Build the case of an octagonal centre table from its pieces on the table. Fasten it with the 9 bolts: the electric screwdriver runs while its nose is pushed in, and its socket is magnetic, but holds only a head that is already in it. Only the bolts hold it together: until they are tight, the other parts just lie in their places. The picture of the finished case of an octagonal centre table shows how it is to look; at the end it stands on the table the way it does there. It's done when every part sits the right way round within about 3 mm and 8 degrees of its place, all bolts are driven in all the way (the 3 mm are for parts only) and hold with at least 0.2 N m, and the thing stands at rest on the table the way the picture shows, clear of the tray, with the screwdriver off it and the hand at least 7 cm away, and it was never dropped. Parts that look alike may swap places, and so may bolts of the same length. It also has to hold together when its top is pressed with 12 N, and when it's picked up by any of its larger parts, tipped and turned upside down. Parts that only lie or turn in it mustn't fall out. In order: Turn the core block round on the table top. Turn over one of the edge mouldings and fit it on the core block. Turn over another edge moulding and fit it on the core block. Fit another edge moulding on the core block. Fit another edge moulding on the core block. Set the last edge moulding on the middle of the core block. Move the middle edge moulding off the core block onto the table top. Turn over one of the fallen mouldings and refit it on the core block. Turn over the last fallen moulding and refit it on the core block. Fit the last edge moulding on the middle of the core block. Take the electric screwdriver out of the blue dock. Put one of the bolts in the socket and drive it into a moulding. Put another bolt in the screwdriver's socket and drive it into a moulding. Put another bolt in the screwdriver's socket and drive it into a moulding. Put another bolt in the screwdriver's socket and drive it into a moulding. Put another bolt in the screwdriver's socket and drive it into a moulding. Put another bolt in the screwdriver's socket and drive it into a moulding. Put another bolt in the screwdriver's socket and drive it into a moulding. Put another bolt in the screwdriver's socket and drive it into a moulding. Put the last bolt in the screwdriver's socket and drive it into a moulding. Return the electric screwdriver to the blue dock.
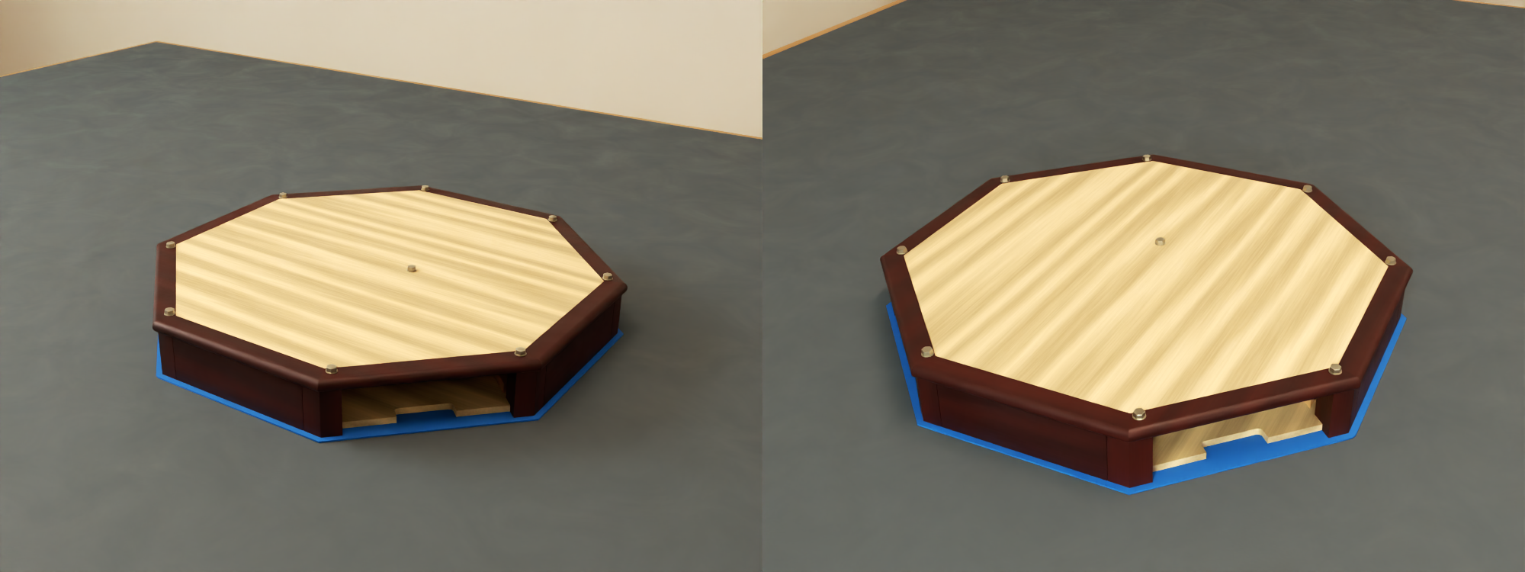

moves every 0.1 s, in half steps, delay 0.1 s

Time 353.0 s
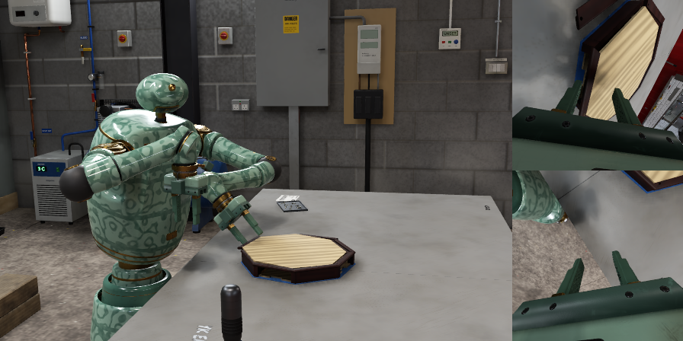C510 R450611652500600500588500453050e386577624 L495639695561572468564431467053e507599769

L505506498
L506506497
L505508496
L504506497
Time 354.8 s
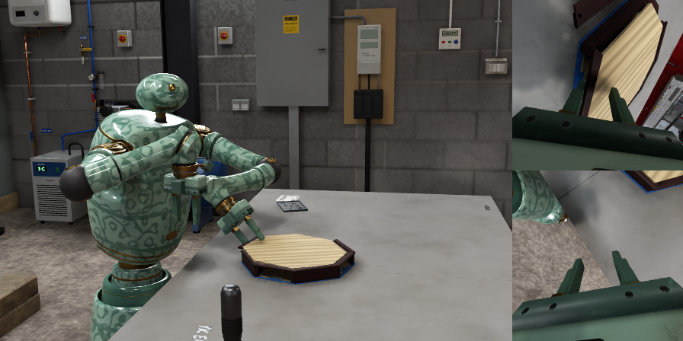C510 R450611652500600500588500453050e386577624 L497641694561572468564431467041e507599770

L500488500
L500486500500500500493
L500486500
L503486499
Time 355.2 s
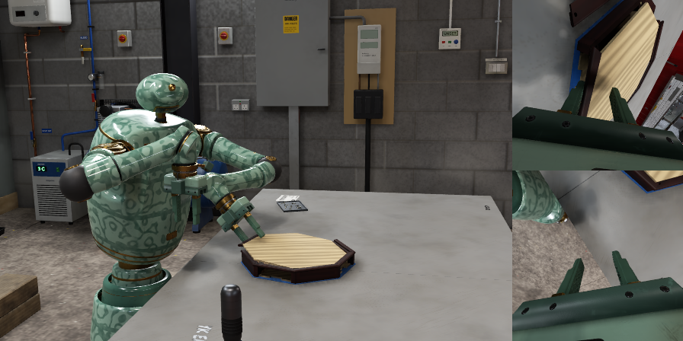C510 R450611652500600500588500453050e386577624 L497638694561572468564431467038e507598769

L502482501
L502474501500500500496
L503472499
L504470497
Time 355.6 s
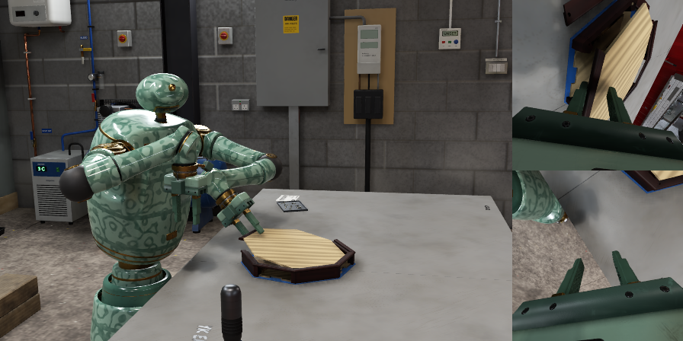C510 R450611652500600500588500453050e386577624 L497633694561572468564431467034e508595769

L504468497
L506466497500500500496
L509462496
L512458495
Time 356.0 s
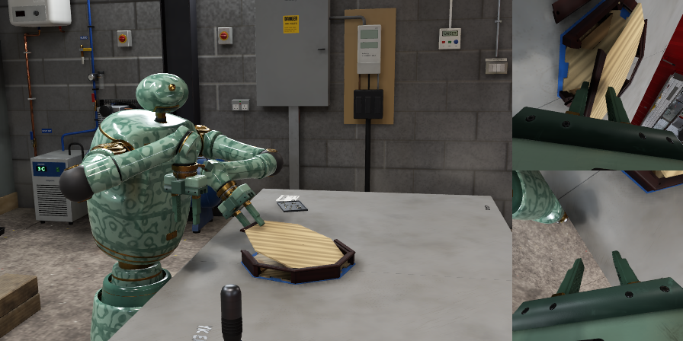C510 R450611652500600500588500453050e386577624 L499627693561572468564431466030e509590769

L513458493
L513460493498500499495e503484499
L514458492
L515460492
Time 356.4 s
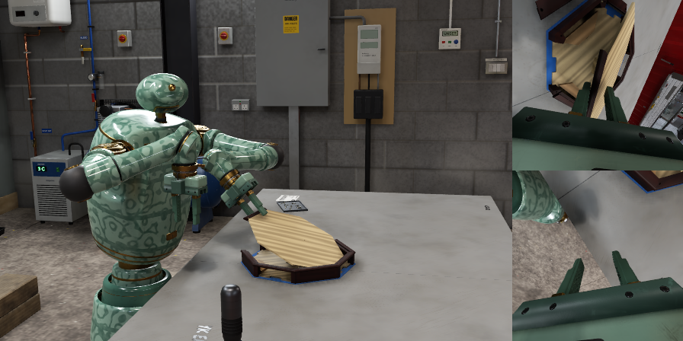C510 R450611652500600500588500453050e386577624 L501618692561572467564431467025e509585768

L517460493
L518458492500500500496
L521460491
L522462489
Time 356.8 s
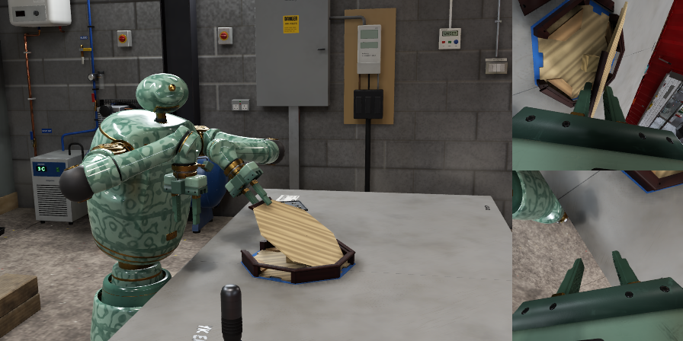C510 R450611652500600500588500453050e386577624 L505609690561572467564431467021e510580768

L519466490
L517470489500500500497
L517472489
L516474491
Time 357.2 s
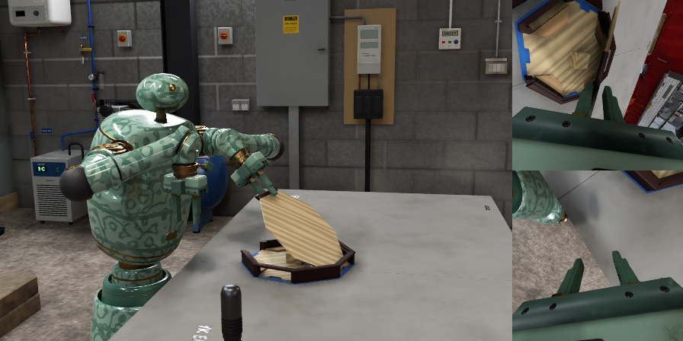C510 R450611652500600500588500453050e386577624 L510602687561573468564431466018e509577767

L515478494
L512482495
L512482495
L511484497498500499503
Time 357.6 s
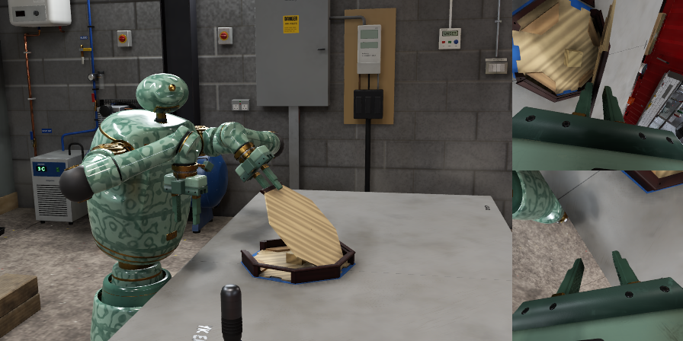C510 R450611652500600500588500453050e386577624 L513598686561573468564431467018e509576767

L508486498
L506488497500500500494
L505490496
L502492496500500500493
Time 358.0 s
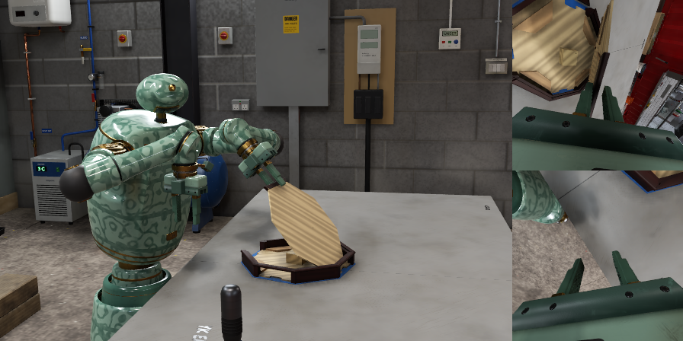C510 R450611652500600500588500453050e386577624 L515595685561572467564431467015e509575767

L497498501
L494502503
hold
hold
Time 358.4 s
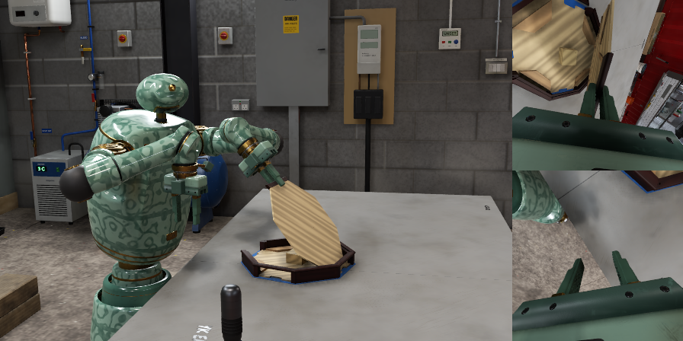C510 R450611652500600500588500453050e386577624 L515596685561573467564431467009e509575767

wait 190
L499498502498500499503
hold
L499498502500500500500
L500500500502500501500
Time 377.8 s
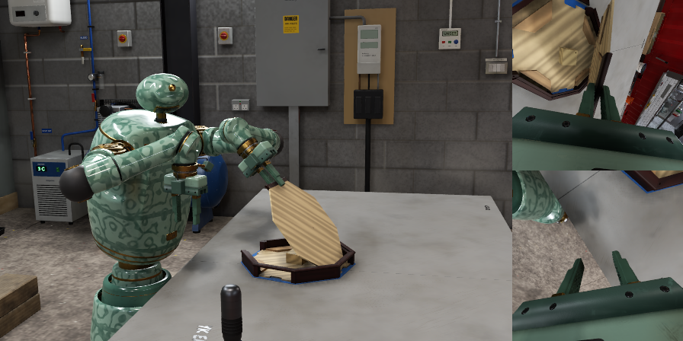C510 R450611652500600500588500453050e386577624 L515596685561572467564431467012e509575767

L500500500503500504500
L499500502502500505500
L499500502502500505500
L499498502504500505500
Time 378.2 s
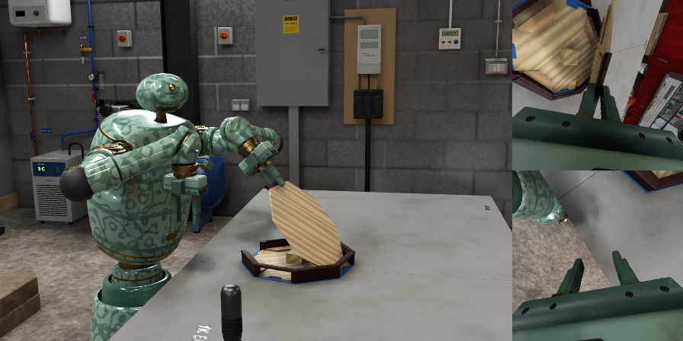C510 R450611652500600500588500453050e386577624 L515596685558575468566434466012e509575767

L498498499504500505500
L498498499503500504500
L499498502501500503500
L499498502
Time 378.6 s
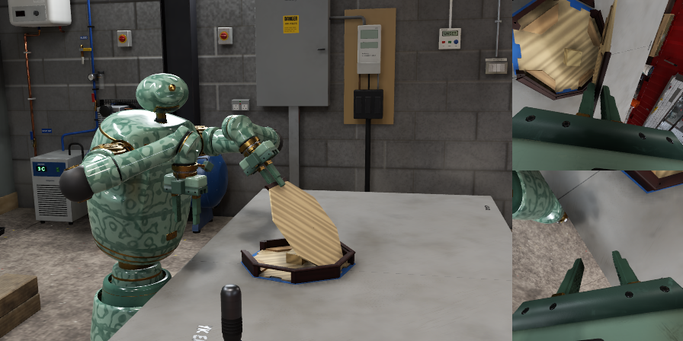C510 R450611652500600500588500453050e386577624 L515596685556578470569437464012e508574766

hold
L500498500500500500488
hold
hold
